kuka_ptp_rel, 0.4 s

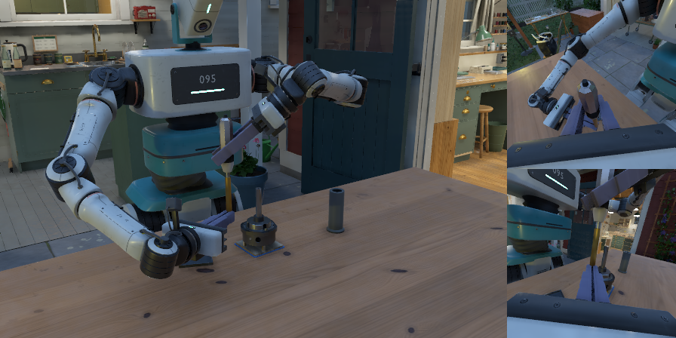R joints 54 34 -69 56 -32 99 -108, 409 -97 103, -52 85 -8, 85 52 -1, 2. L joints 85 19 -76 85 -55 73 123, 395 -106 247, -38 -67 -64, -87 50 -1, 30. Torso joints 306. Base. Camera 1305 -593 540, -81 51 -30, 54 84 -1

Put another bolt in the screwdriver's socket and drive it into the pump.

R: PTP_REL {A1 -0.10, A2 -0.08, A3 0.11, A4 -0.19, A5 -0.01, A6 0.11, A7 -0.42}
R: GRIP(17.4)
L: GRIP(0.5)
